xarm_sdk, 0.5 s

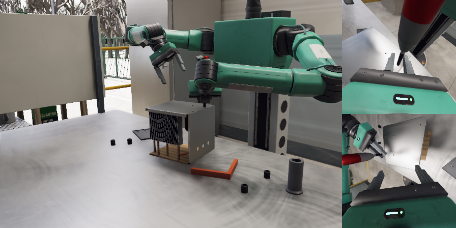R 509 -64 297, 1 58 -81, 37 -76 -54, 90. L 503 99 215, -59 -59 -55, -71 71 0, 24. Camera 1343 864 438, -64 -73 -24, -75 67 -3
right.set_servo_cartesian([509.4, -63.6, 297.0, -146.5, -13.0, 17.5])
right.set_gripper_position(697)
left.set_servo_cartesian([503.3, 99.3, 215.1, 179.8, -56.9, -134.7])
left.set_gripper_position(183)

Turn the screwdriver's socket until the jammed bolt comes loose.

right.set_servo_cartesian([509.2, -63.6, 297.1, -146.5, -12.9, 17.5])
left.set_servo_cartesian([502.7, 99.7, 215.2, 179.7, -56.4, -136.9])
left.set_gripper_position(0)
